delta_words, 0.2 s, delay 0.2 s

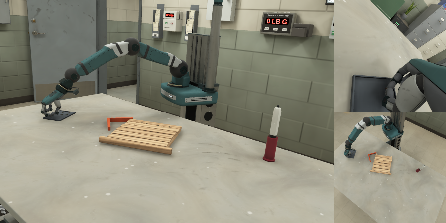R -562 495 1416, -5 100 5, -82 -2 -58, 0, tips 18 41 106, 19 53 107, 7 45 63. Base. Camera 501, 2 29 96, 100 -6 0

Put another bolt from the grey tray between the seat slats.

R right 1 up 9 away 1t500503499i501497498m500499501 B500500500
